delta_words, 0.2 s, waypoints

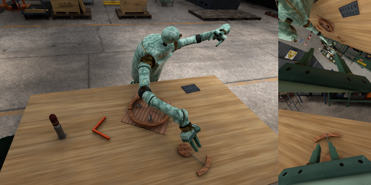R 380 779 430, 54 67 -51, -68 -1 -73, 27. L 664 494 1242, -66 32 -68, 75 38 -54, 70. Base. Camera 1631, 4 66 75, 100 -6 0

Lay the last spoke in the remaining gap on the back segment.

R left 2 down 26 near 13 tipnear 1 cw 1 tipright 2 L right 0 tipaway 0 B500500500
